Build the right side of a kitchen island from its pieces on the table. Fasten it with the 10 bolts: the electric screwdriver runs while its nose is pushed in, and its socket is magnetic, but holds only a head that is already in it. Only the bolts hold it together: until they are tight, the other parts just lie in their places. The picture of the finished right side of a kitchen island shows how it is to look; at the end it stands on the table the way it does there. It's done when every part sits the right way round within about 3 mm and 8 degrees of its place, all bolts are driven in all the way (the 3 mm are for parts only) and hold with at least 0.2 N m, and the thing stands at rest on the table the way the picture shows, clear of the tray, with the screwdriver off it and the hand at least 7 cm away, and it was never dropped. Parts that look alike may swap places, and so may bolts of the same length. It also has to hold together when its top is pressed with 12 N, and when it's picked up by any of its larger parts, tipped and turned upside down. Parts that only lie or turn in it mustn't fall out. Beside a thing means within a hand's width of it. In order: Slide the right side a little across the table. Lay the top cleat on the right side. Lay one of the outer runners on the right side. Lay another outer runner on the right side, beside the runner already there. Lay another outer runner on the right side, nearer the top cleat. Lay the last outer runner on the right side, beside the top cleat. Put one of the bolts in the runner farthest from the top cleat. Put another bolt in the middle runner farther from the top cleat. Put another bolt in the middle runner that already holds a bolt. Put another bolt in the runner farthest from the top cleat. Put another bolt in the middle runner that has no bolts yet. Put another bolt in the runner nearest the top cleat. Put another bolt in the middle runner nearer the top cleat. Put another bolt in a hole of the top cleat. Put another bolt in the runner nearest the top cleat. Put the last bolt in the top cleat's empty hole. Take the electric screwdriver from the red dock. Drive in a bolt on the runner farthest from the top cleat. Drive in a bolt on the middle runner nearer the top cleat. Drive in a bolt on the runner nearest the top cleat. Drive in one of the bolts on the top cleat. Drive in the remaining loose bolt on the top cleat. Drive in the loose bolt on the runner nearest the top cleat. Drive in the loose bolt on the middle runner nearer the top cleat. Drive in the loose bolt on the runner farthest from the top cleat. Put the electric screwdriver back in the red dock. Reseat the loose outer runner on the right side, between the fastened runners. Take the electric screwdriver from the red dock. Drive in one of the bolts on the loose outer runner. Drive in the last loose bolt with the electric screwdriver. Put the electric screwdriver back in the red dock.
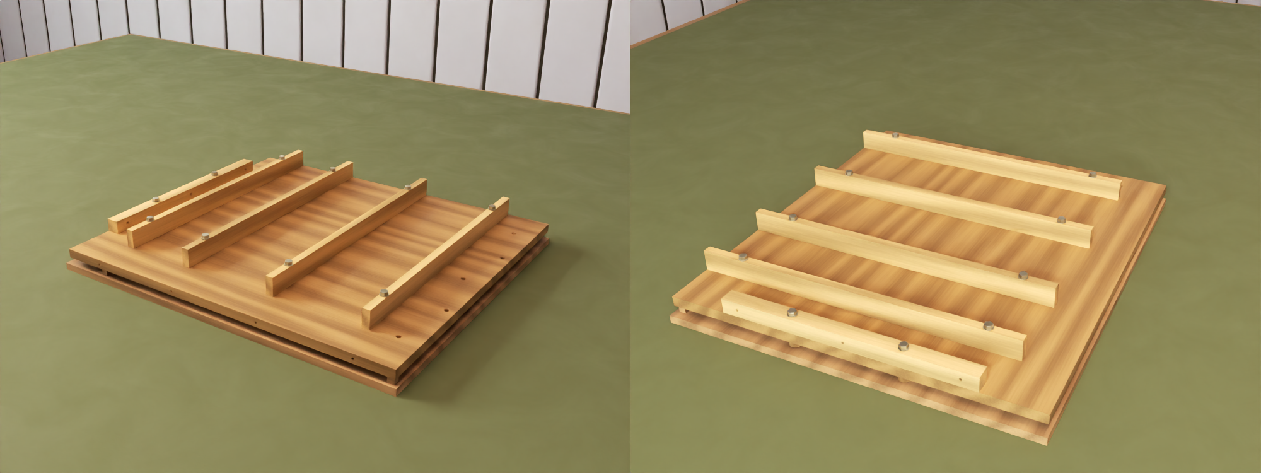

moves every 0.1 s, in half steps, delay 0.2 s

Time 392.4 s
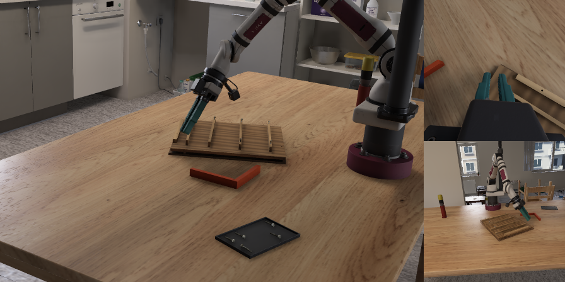C519 R482628621461581457448520583013

R508504387502456503500
R513504388505456504500
R519504390505456504500
R524504391505456504500
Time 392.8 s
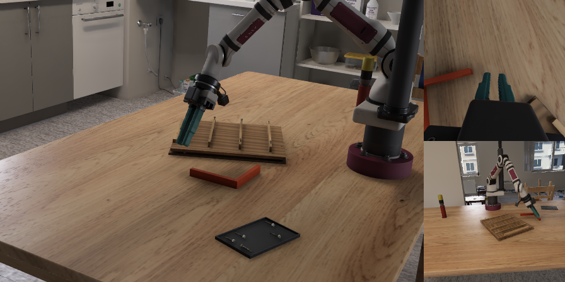C519 R483629597474582449425516564013

R528504393504454502500
R533506395506454501500
R537506397507456503500
R543506398507456503500
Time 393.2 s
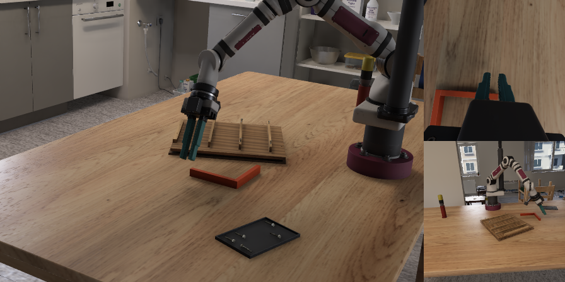C519 R490630574490585448408512538013

R548508402507456503500
R552510406508454505500
R556510409508454505500
R559510409508454505500
